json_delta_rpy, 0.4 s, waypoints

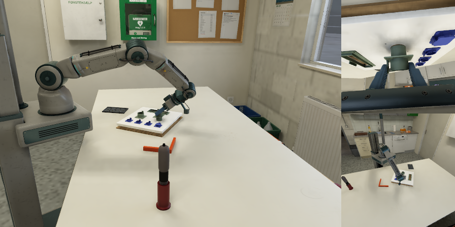R 570 -102 80, -36 67 -65, -88 -47 0, 44. Base. Camera -253 -1186 569, 60 72 -34, 77 -64 2

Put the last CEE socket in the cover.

{"arm": {"position": {"x": 0.8, "y": -2.5, "z": -3.2}, "rotation": {"roll": 2.9, "pitch": 1.6, "yaw": 0.1}, "grip": 0.31}}
